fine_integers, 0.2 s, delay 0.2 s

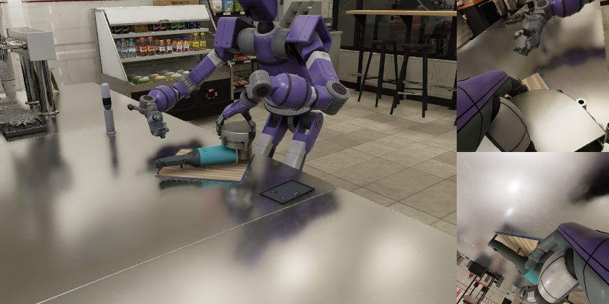R 564 -176 111, 38 86 35, 13 33 -94, 24, tips 15 27 125, 24 67 125, 7 67 125, -10 40 66. L 477 137 121, -25 -9 -96, -36 93 0, 96, tips 16 14 121, 22 -108 121, 4 -107 126, -13 -105 123. Base. Camera 1616 1043 572, -72 -60 -34, -63 77 -2
56403,-17603,11139,-11897,2586,-3543,2448,1513,2715,12462,2350,6659,12526,657,6667,12478,-997,4019,6584,47715,13660,12135,5265,-28230,670,9600,1572,1379,12095,2157,-10821,12117,399,-10690,12578,-1259,-10488,12282,0,0,0

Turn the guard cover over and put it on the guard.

56384,-17601,11148,-11892,2586,-3542,2434,1487,2664,12461,2352,6700,12558,655,6668,12474,-996,4006,6576,47612,13744,11614,5257,-28232,666,9123,1255,362,12293,2054,-10516,12193,513,-8611,12668,-1160,-9725,12419,-3,-2,-5
